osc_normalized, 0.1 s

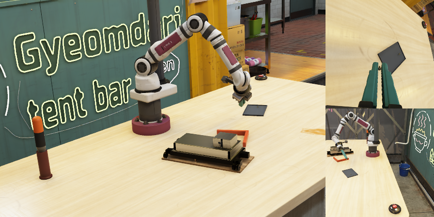R 268 305 90, -48 59 -65, 16 79 59, 6. Camera 1545 -1274 748, -72 63 -31, 67 74 -7

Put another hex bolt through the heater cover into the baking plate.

[0.056, -0.125, 0.022, 0.013, -0.107, 0.094, 0.86]
